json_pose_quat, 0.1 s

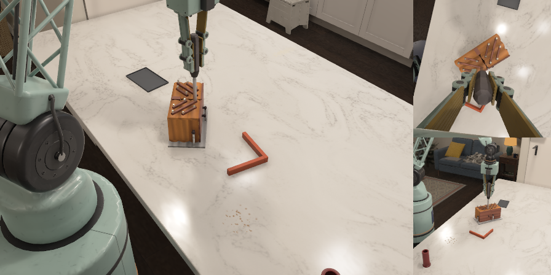R 576 -127 252, 2 2 -100, 89 -46 1, 28. Base. Camera -384 -426 822, 73 20 -65, 26 -97 0
{"arm": {"position": [0.576, -0.127, 0.252], "rotation": [0.002, -0.855, -0.518, -0.015], "gripper": 0.028}, "base": [0.000, 0.000, 0.000]}

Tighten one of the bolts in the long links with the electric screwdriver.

{"arm": {"position": [0.575, -0.127, 0.250], "rotation": [0.001, -0.855, -0.518, -0.015], "gripper": 0.000}}
